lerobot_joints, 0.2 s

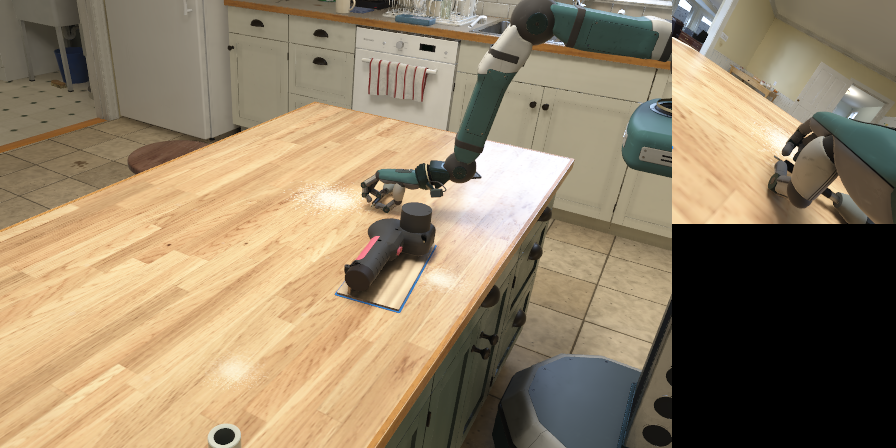R joints -19 75 94 -55 12, 660 232 12, 42 28 -86, 87 13 47, 4, tips 18 33 106, 18 60 107, 6 43 70. Torso joints 698. Base. Camera 78 1395 653, 45 -76 -47, -85 -53 4
{"j1.pos": -19.2, "j2.pos": 74.6, "j3.pos": 94.4, "j4.pos": -55.1, "j5.pos": 11.8, "grip.pos": 4, "thumb_x.pos": 17.9, "thumb_y.pos": 33.2, "thumb_z.pos": 106.2, "index_x.pos": 18.2, "index_y.pos": 60.4, "index_z.pos": 107.4, "middle_x.pos": 6.2, "middle_y.pos": 43.1, "middle_z.pos": 70.5, "t1.pos": 697.8, "forward.pos": 0.0, "left.pos": 0.0, "turn_left.pos": 0.0}

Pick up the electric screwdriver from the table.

{"j1.pos": -19.2, "j2.pos": 74.6, "j3.pos": 94.3, "j4.pos": -55.1, "j5.pos": 11.8, "grip.pos": 4, "thumb_x.pos": 17.9, "thumb_y.pos": 33.2, "thumb_z.pos": 106.1, "index_x.pos": 18.2, "index_y.pos": 60.3, "index_z.pos": 107.4, "middle_x.pos": 6.2, "middle_y.pos": 43.1, "middle_z.pos": 72.5, "t1.pos": 697.8, "forward.pos": 0.0, "left.pos": 0.0, "turn_left.pos": 0.0}
